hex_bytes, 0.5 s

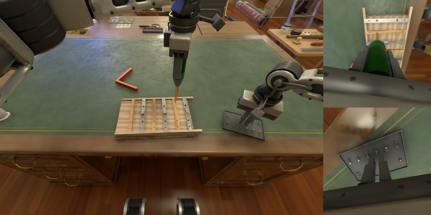R 310 419 283, -1 100 1, -88 -1 47, 9. L 53 248 362, 1 100 0, -21 0 -98, 38. Base. Head 0 50. Camera 454, 0 77 64, 100 0 0

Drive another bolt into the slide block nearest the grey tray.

8058038D281B8147A7E9D7FF7FB89E800800800FFF800800800800800
